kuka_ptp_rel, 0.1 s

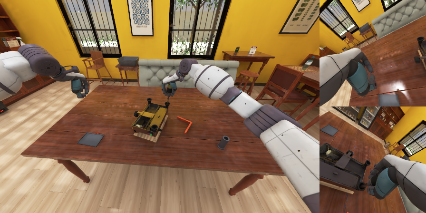R joints 97 27 -59 73 76 -68 -25, 912 -68 245, 10 -5 -99, 50 87 1, 22, tips 22 31 152, 34 74 154, 9 74 154. L joints 117 73 -84 108 66 -71 49, 739 429 335, 0 0 -100, -98 -17 0, 1, tips 24 -43 133, 27 -74 135, 9 -55 93. Torso joints 453. Base. Head 0 38. Camera 216 0 662, 79 0 -62, 0 -100 0

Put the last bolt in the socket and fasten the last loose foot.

R: PTP_REL {A1 0.24, A2 -0.30, A3 -0.18, A4 -0.37, A5 -0.14, A6 -0.35, A7 0.04}
R: GRIP(6.8)
